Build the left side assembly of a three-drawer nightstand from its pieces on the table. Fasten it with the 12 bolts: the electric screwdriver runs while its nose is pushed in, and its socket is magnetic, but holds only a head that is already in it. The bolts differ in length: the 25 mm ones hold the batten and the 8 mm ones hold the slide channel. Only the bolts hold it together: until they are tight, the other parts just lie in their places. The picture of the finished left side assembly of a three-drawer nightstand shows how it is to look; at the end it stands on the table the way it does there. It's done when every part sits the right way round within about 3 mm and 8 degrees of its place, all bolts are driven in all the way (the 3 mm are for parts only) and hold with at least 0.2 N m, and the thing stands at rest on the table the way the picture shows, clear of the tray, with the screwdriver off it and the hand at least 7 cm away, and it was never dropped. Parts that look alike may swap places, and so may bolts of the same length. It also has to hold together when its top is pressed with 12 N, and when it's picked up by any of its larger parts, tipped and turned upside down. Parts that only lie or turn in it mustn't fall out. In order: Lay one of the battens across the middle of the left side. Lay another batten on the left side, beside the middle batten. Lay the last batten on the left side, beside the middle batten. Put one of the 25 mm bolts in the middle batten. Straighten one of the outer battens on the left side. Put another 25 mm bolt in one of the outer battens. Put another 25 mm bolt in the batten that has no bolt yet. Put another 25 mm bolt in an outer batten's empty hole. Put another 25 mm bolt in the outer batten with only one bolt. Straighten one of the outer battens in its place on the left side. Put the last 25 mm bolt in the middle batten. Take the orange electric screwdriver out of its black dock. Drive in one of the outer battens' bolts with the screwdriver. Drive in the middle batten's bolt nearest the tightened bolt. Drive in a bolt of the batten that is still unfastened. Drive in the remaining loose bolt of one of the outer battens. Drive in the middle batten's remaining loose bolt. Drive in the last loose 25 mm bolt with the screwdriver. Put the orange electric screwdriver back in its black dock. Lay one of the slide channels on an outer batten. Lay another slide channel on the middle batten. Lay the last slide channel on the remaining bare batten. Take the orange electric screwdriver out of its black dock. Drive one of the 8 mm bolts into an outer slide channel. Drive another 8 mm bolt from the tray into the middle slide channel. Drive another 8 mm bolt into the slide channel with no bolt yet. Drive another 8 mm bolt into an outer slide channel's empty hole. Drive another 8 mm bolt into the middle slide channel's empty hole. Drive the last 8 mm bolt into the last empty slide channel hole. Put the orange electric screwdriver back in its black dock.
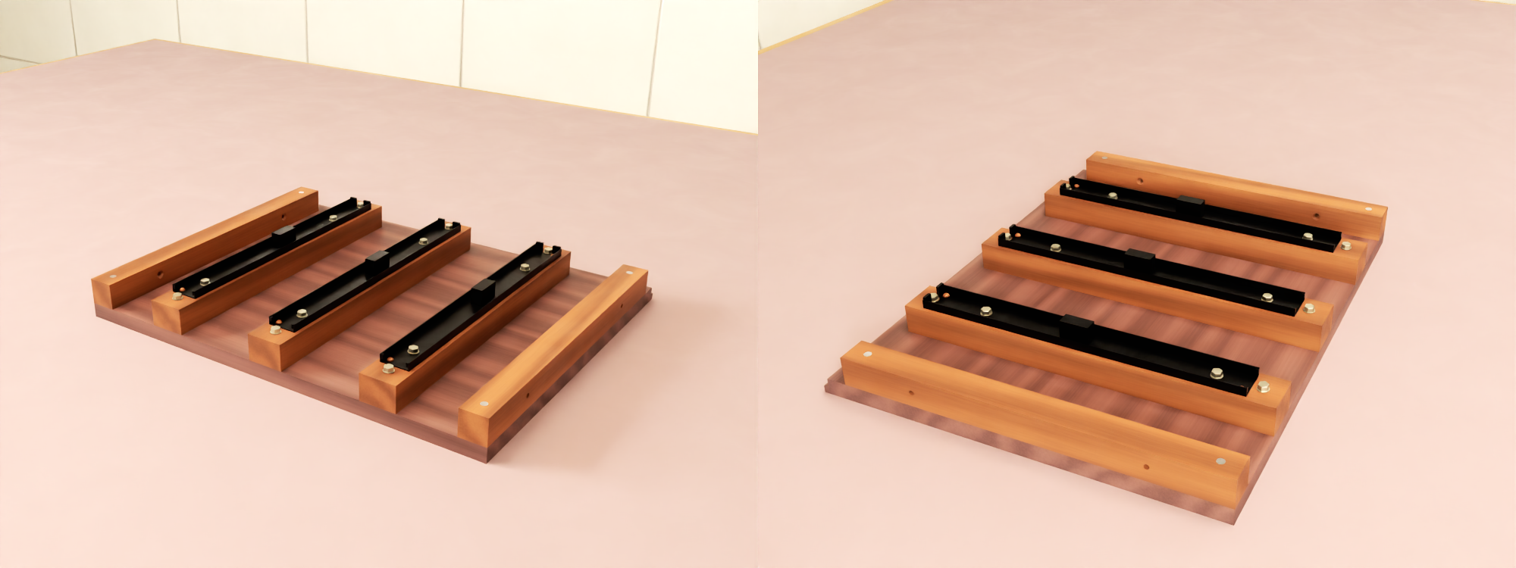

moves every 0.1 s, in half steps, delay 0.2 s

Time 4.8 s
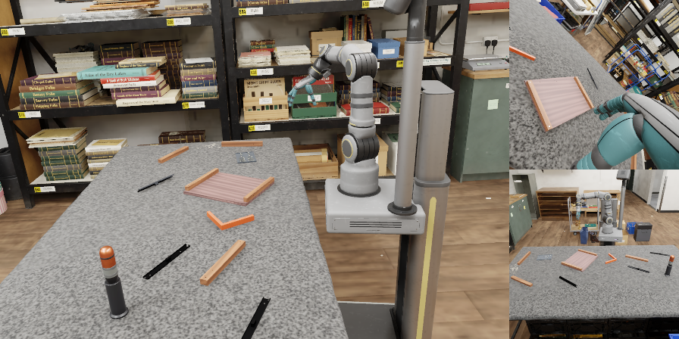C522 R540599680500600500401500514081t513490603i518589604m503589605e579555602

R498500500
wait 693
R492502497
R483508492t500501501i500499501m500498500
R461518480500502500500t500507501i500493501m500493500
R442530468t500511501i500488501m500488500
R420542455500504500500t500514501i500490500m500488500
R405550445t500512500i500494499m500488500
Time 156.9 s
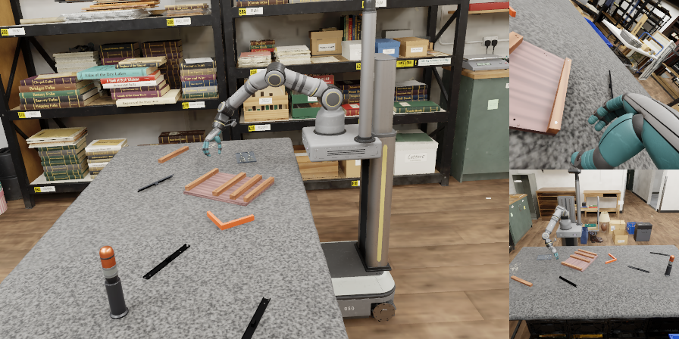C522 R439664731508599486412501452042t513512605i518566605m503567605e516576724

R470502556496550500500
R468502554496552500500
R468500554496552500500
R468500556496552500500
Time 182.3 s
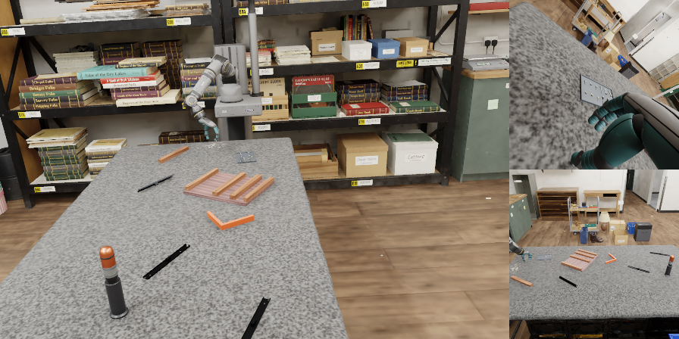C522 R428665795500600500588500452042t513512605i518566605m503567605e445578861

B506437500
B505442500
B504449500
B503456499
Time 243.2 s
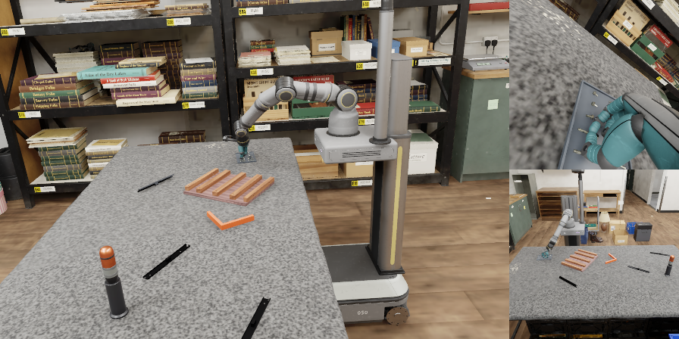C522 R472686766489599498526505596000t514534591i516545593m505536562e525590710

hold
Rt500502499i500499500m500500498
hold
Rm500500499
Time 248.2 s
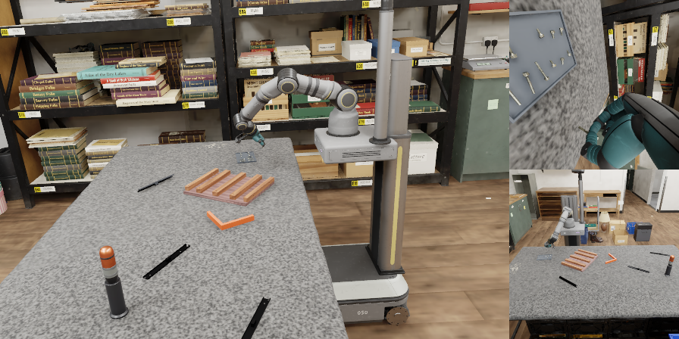C522 R502668762563577497504501600000t515534590i516544591m505536558e527581709

R529500493501492476500
hold
hold
hold
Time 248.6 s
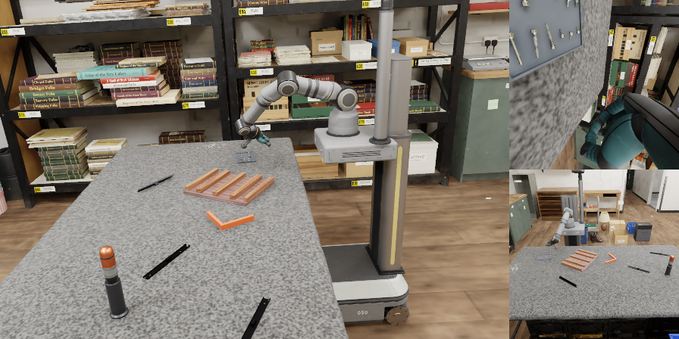C522 R508668761576565502498500600000t515534590i516544591m505536558e527583707

hold
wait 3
B501502500
B502509500
B505521500
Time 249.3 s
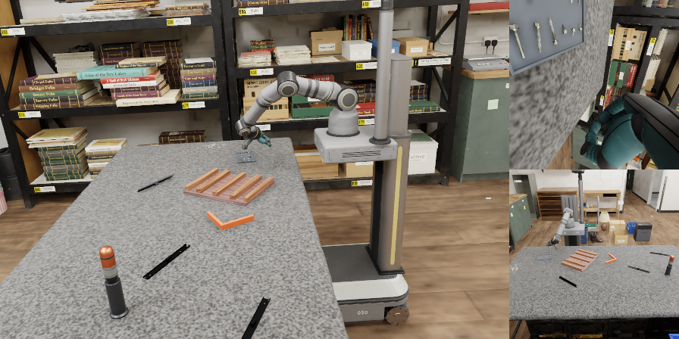C522 R509668761577564502497500600000t515534590i516544591m505536558e527584706

B508533499
B510544499
B512552499
Rt499501500 B514559499
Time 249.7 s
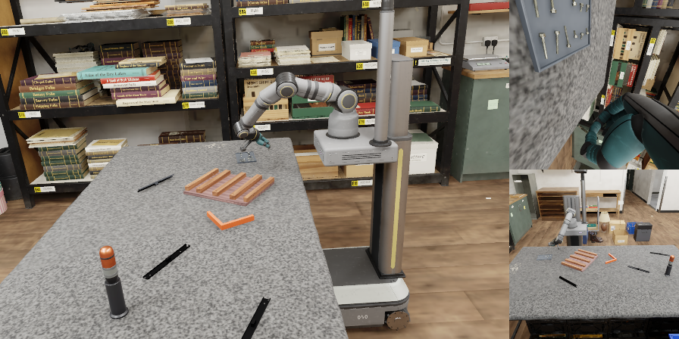C522 R507668751577564502498500600000t515534590i516544591m505536558e525584699

B515564499
B515566499
B515566499
Rt500502499 B515564499
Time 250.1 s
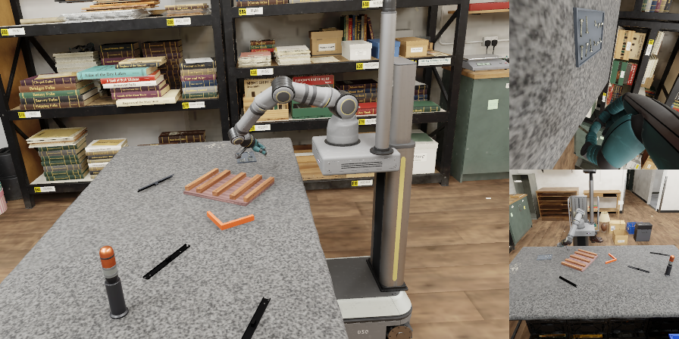C522 R501668726577564502498500600000t515534591i516544592m505536558e520584675

B514559499
B513552499
B511544500
B508534500
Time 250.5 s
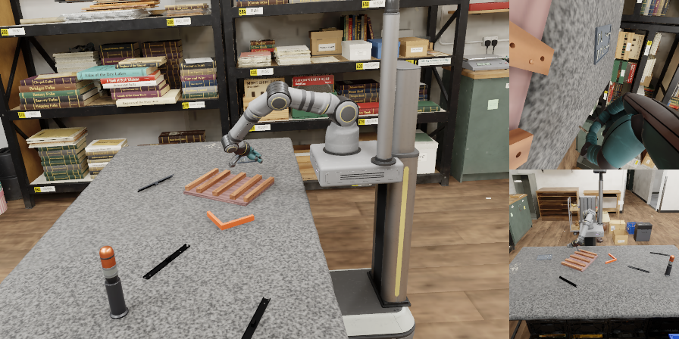C522 R496668700577564502498500600000t515534591i516544592m505536558e514584649

B505522500
B502510500
hold
hold
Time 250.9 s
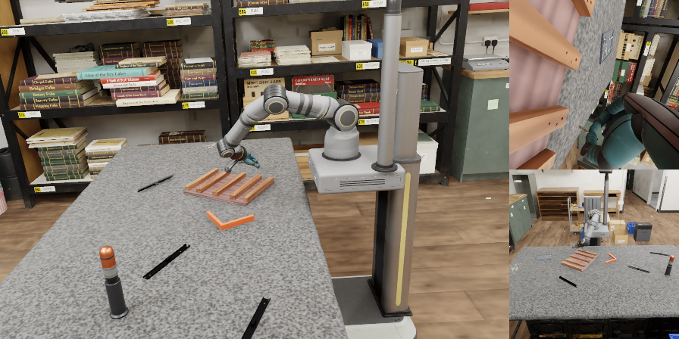C522 R493668688577564502498500600000t515534591i516544592m505536558e511584634

hold
hold
hold
hold
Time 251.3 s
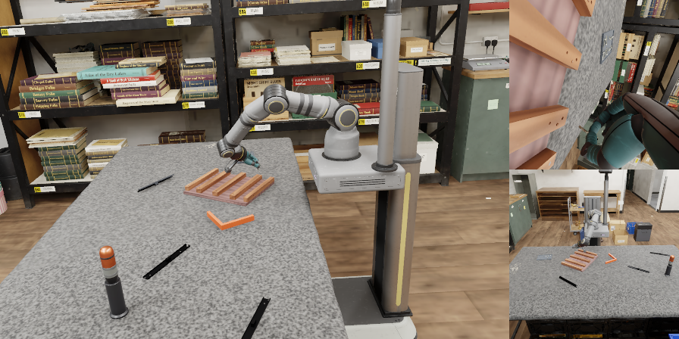C522 R493668688577564502498500600000t515534591i516544592m505536558e511584633

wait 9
Rt501502499
hold
hold
Rt500502499
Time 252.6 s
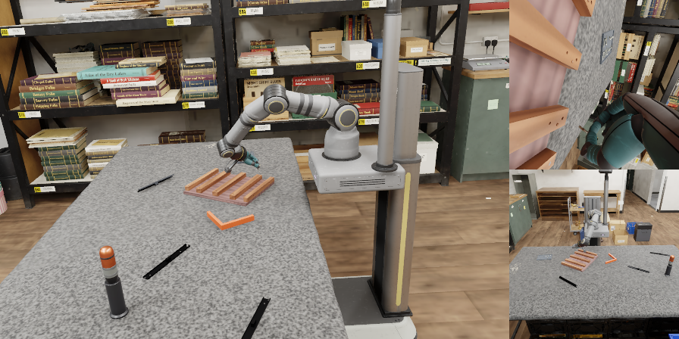C522 R493668688577564502498500600000t515534591i516544592m505536558e511584633

hold
hold
hold
hold
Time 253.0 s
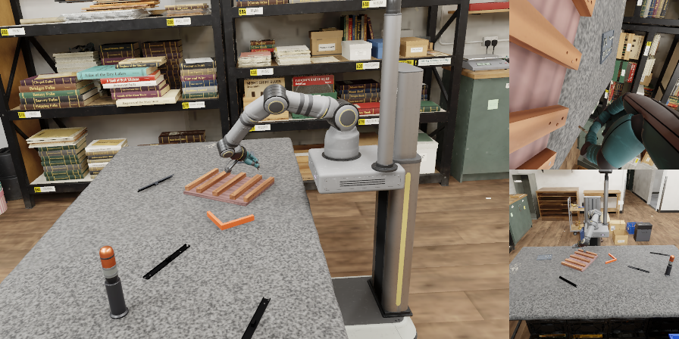C522 R493668688577564502498500600000t515534591i516544592m505536558e511584633

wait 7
R500502502
R502506504
R502512504
R503518506
R503522506
R505522507
R505518505
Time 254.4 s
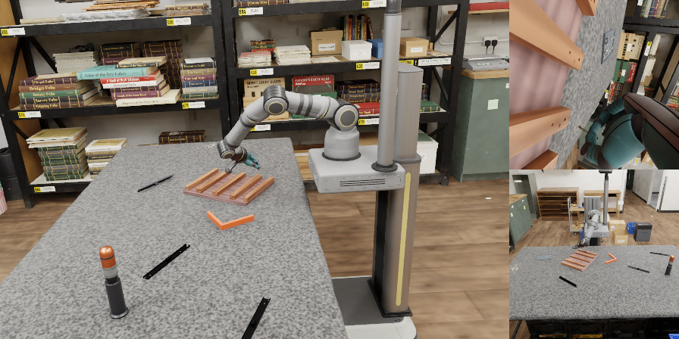C522 R493670689577564502498500600000t515534591i516544592m505536558e510585634

R502512504
R500506502
hold
hold
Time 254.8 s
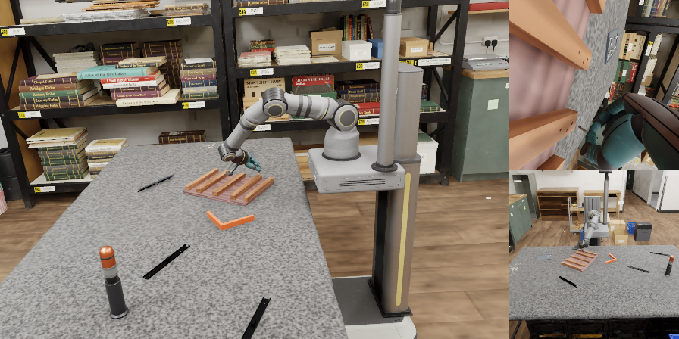C522 R494673689577564501498500600000t515534591i516544592m505536558e509587634

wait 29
R500502500
hold
R500506500
R498508500
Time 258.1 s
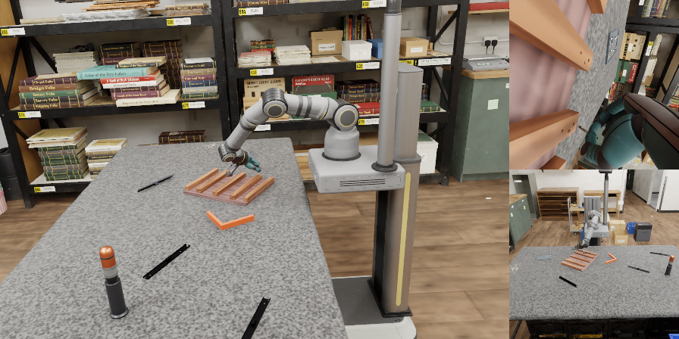C522 R494673689577564502498500600000t515534591i516544592m505536558e509587634

R498510500
R500510500
R500508500
R498506500
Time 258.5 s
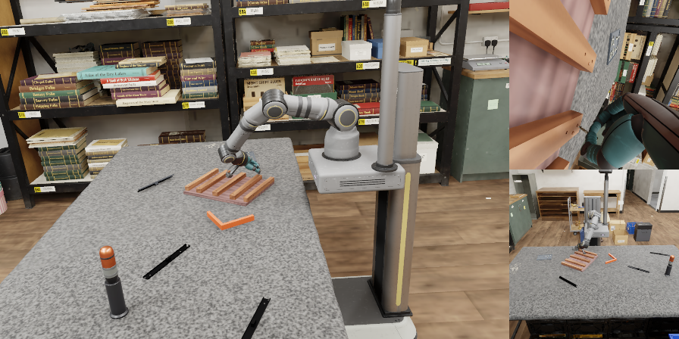C522 R494675689577564501498500600000t515534591i516544592m505536558e509588634

R498506500
R500506500
hold
hold
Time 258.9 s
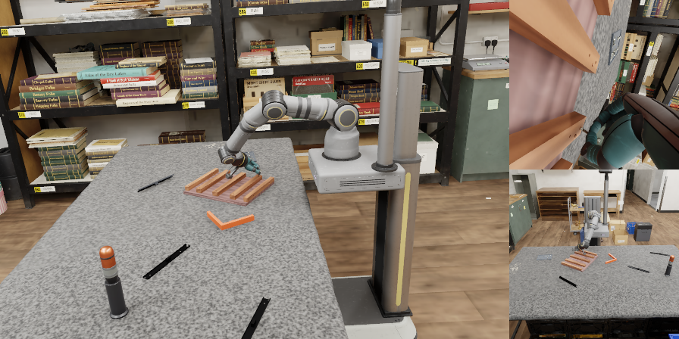C522 R494676689577564501498500600000t515534590i516545592m505536558e509589634

hold
R500500502
hold
R500500502
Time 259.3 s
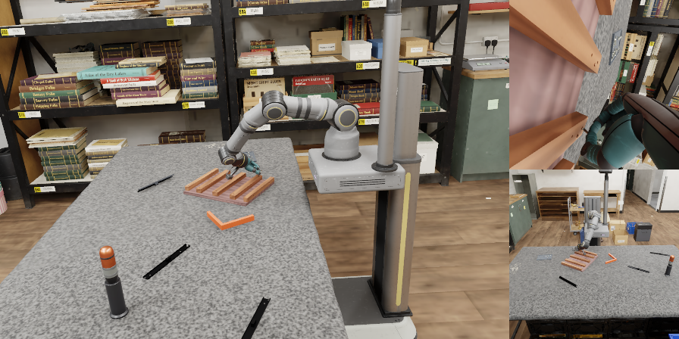C522 R494676689577564501498500600000t515534590i516545592m505536558e509589634

hold
hold
hold
hold
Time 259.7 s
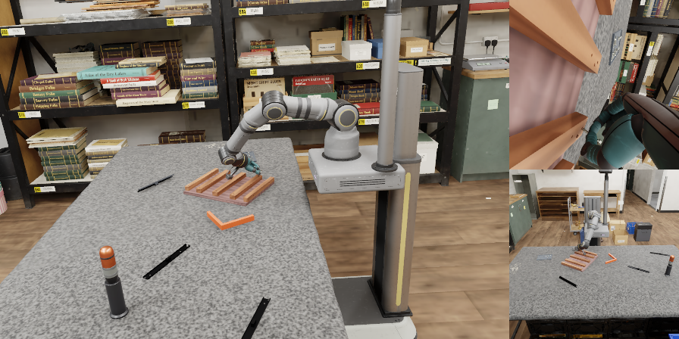C522 R494676689577564501498500600000t515534590i516545592m505536558e509590634

hold
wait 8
R498502500
hold
R496502500
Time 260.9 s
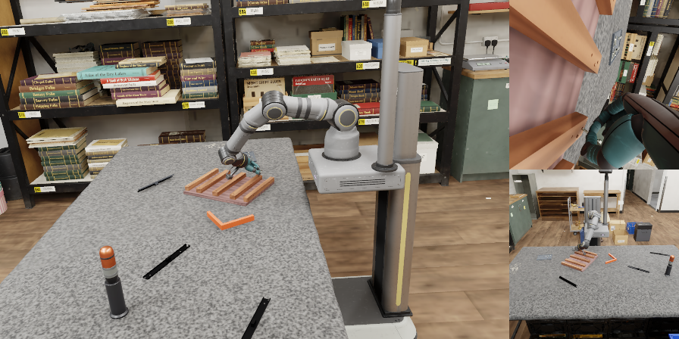C522 R494676689577564501498500600000t515534590i516545592m505536558e509590634

R496502500
R496502500
R496502500
R496500500
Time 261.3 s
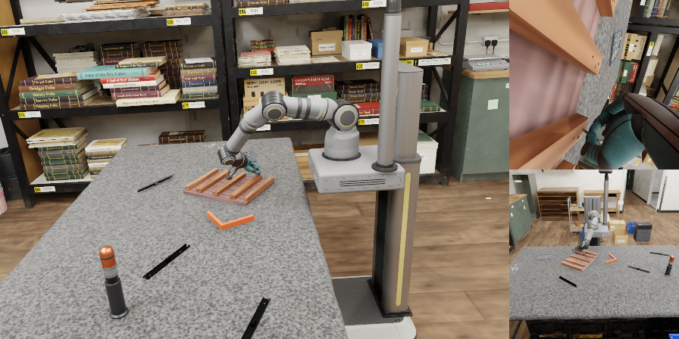C522 R493676689577564502498500600000t515534590i516545592m505536558e509590635

hold
hold
hold
hold
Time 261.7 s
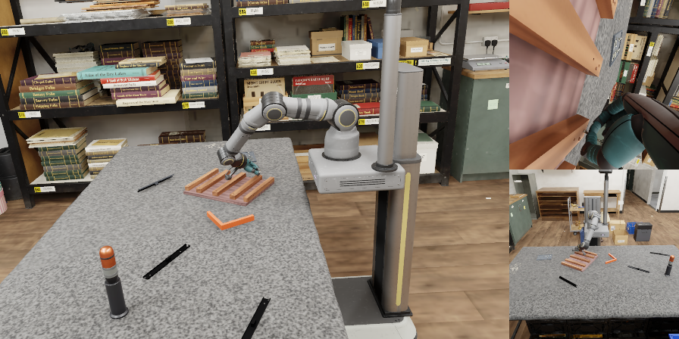C522 R493677689577564501498500600000t515534590i516545592m505536558e509591635

hold
hold
hold
hold
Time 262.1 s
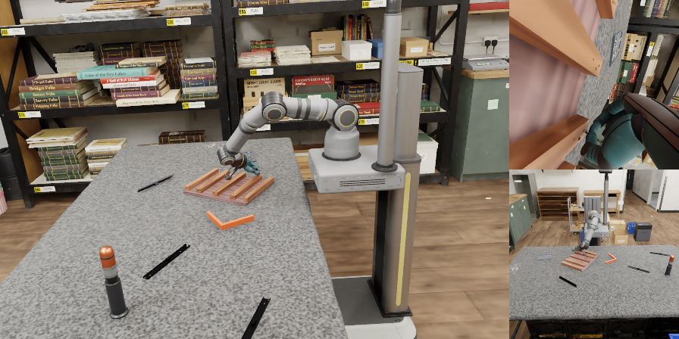C522 R493677689577564501498500600000t515534590i516545592m505536558e509591635

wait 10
R502498500
R502496502
R504492502
R504490502
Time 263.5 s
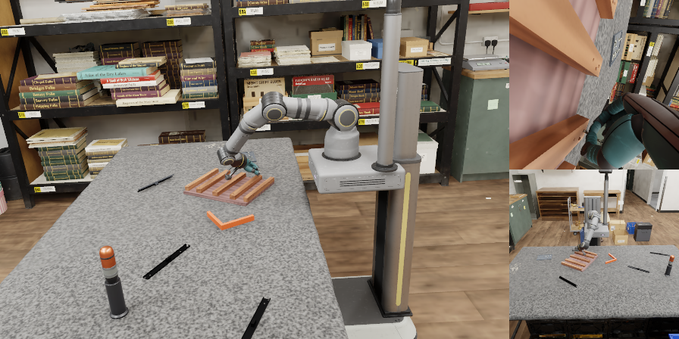C522 R493677689577564501498500600000t515534590i516545592m505536558e509590635

R504488502
R502488500
R502488500
hold
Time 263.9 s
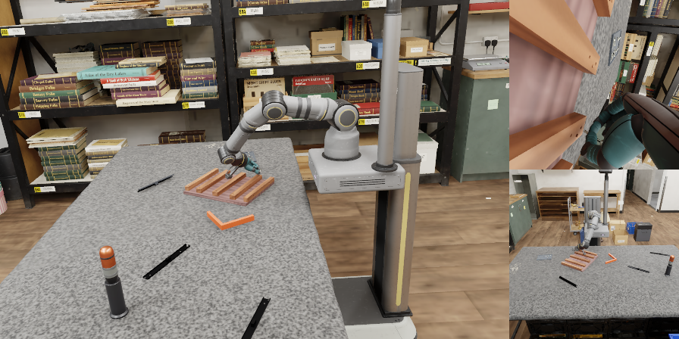C522 R493675689577564501498500600000t515534590i516545592m505536558e509589634

hold
hold
hold
hold
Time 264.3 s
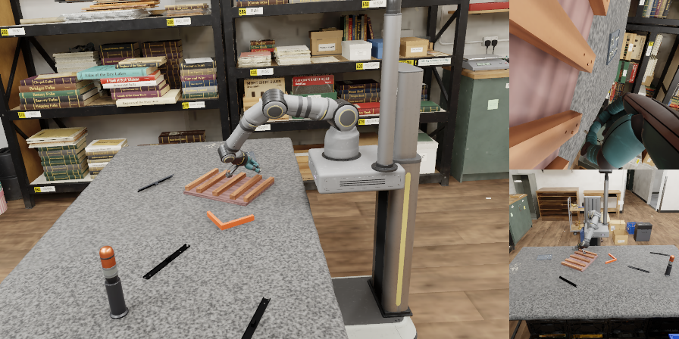C522 R494674689577564502498500600000t515534590i516545592m505536558e509588634

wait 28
R500498500
R500494502
R500488502
R500482502
R498476504500500502500
R497474508499498508500
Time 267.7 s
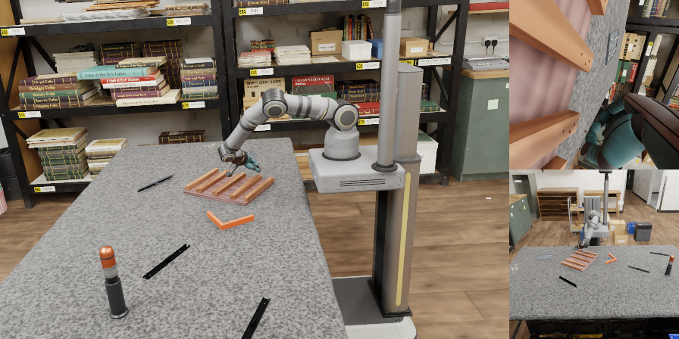C522 R494673689577564502498500600000t515534590i516545592m505536558e509587634

R494476519500494516500
R491480527499492524500
R488486538498488532500
R487490546496486539500
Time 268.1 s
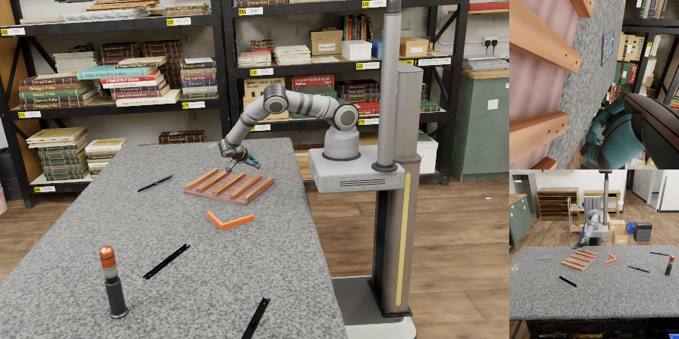C522 R493669691574567503496500600000t515534590i516545592m505536558e510584634

R486496550497484543500
R484498554495484547500
R482498554493484547500
R482498556493484547500
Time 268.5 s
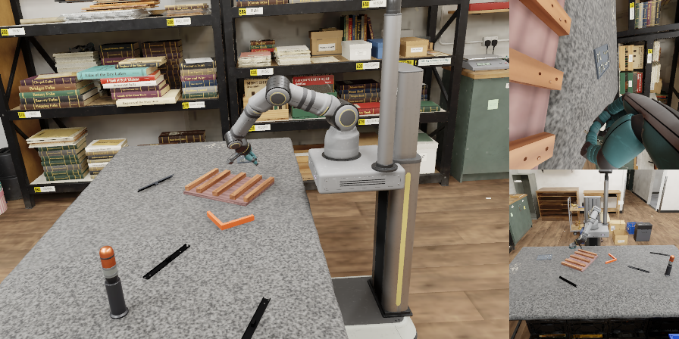C522 R490669698558581506489500599000t515534590i516545592m505536558e513576634

R484500556491484547500
R484500556491484547500
R484500556489484548500
R486500554489484546500
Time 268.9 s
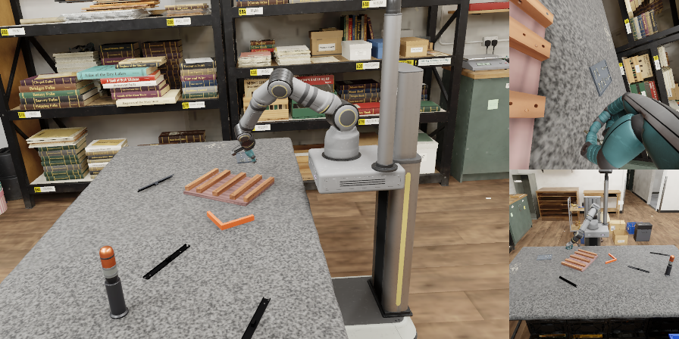C522 R487669707535593507481500598000t515534590i516545592m505536558e516570637

R486502554487484546500
R486504554487486544500
R488516550488486540500
R487530544490488535500
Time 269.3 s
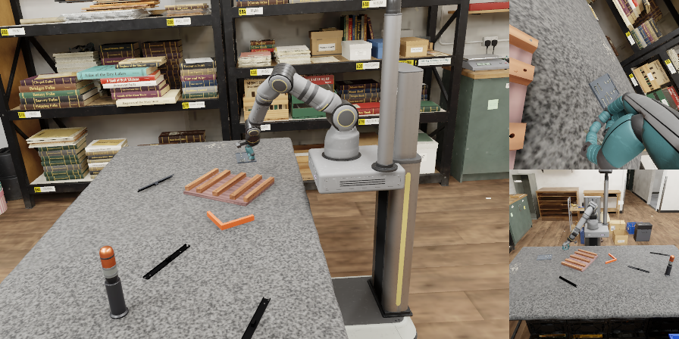C522 R484670715511599503472501596000t515534590i516545592m505536558e518567643

R490550531493492525500
R492564521494494517500
R495562511
R500550504
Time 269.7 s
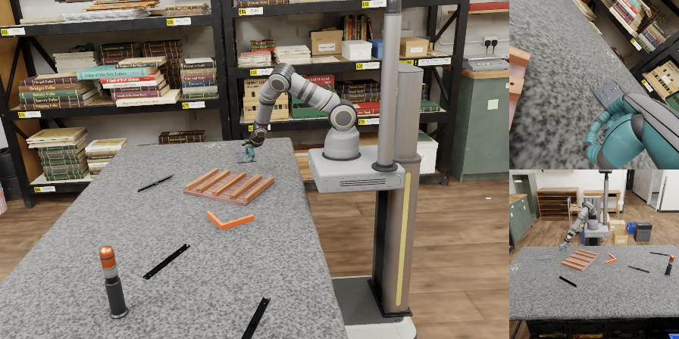C522 R482675721493600497466500594000t515534590i516544591m505536558e518568653

R500532502500500502500
hold
R500506500
hold
